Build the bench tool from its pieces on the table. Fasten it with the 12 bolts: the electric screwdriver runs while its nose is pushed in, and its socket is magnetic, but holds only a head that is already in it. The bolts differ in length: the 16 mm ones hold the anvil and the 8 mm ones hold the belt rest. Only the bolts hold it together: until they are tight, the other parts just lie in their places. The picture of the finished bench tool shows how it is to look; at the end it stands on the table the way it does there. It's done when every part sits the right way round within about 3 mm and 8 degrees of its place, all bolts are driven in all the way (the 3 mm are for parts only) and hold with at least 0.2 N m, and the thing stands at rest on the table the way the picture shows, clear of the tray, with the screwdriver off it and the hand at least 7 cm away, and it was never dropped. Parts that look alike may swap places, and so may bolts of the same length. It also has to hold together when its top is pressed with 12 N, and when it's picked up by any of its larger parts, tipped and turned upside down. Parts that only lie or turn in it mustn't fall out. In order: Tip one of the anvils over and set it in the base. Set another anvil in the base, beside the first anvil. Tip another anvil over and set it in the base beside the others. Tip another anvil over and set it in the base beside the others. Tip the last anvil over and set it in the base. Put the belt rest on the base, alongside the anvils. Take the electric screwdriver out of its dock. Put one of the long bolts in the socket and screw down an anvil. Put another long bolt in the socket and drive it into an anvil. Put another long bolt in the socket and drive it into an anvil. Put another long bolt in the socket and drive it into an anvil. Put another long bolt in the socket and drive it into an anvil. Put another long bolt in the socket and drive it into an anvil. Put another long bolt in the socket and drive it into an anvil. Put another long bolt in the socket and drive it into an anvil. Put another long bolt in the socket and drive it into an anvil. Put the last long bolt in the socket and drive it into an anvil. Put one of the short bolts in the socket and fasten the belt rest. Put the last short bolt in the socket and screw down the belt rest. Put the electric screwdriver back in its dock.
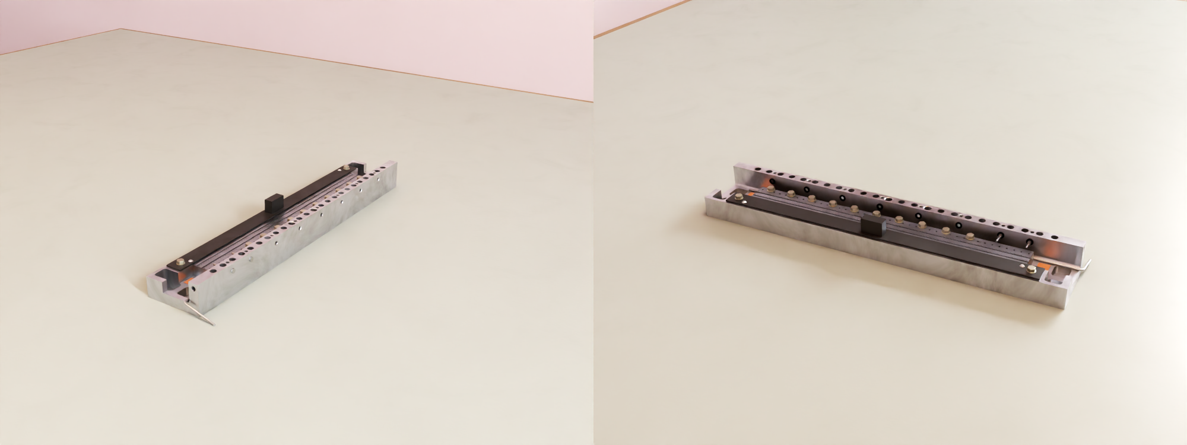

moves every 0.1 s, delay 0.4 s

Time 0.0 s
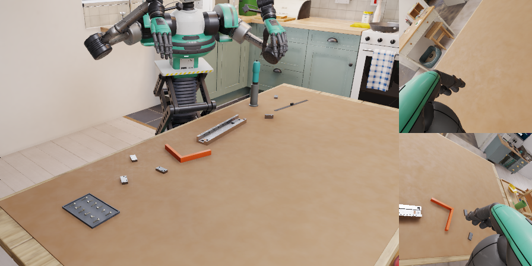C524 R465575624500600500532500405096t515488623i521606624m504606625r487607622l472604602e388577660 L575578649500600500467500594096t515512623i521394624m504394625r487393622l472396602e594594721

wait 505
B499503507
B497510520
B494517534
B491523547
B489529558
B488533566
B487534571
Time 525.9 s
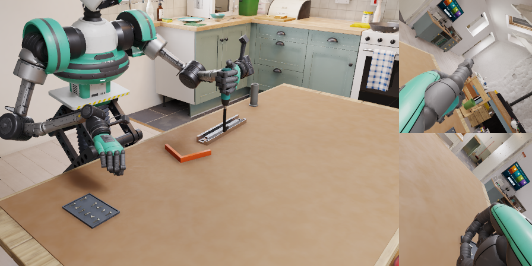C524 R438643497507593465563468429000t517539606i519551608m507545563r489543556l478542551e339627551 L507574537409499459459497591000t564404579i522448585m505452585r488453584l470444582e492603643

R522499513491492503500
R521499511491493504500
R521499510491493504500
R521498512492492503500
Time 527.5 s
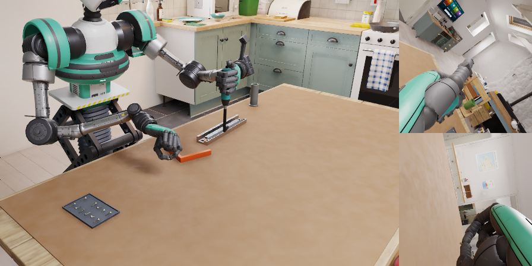C524 R477639517514565425592463485000t518539606i519551608m507545563r489543556l478542551e364629547 L507574537409499459459497591000t564404579i522448585m505452585r488453584l470444582e492603643

R521499512492492503500
R522498512491492504500
R521498512491492504500
R520498513492492503500
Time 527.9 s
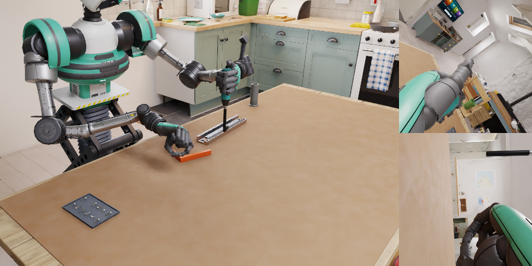C524 R488639523520554418595468501000t518539606i519551608m507545563r489543556l478542551e371628547 L507574537409499459459497591000t564404579i522448585m505452585r488453584l470444582e492603643

R520498513492492503500e516494496
R521497513491492504500
R521497511491493504500
R520497512491493504500
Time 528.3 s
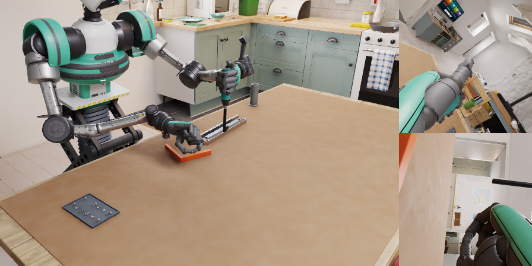C524 R496638527525545415595474514000t518539606i519551608m507545563r489543556l478542551e378626547 L507574537409499459459497591000t564404579i522448585m505452585r488453584l470444582e492603643

R520497512492492504500
R520497511492492504500
R520498511491492503500
R520498511491492503500
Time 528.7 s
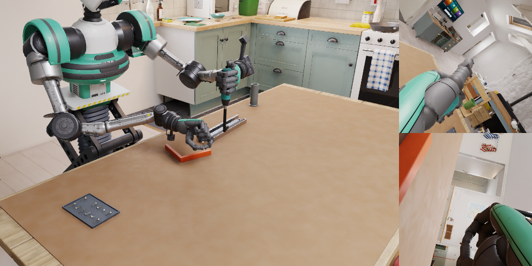C524 R506637533532535412595483528000t518539606i519551608m507545563r489543556l478542551e385624546 L507574537409499459459497591000t564404579i522448585m505452585r488453584l470444582e492603643

R520498511492492504500i503485490
R519498511492493504500
R514493508494494503500
R508487505
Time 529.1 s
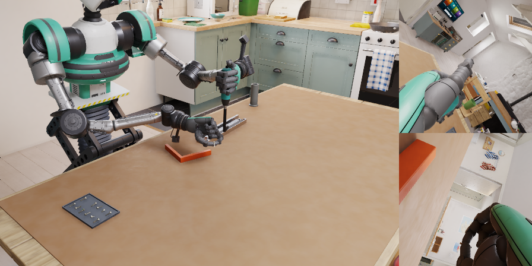C524 R516635538542524412591494541000t518539606i519551608m507545563r489543556l478542551e392621547 L507574537409499459459497591000t564404579i522448585m505452585r488453584l470444582e492603643

R503488502499498500500
hold
R499499500500500500500
hold
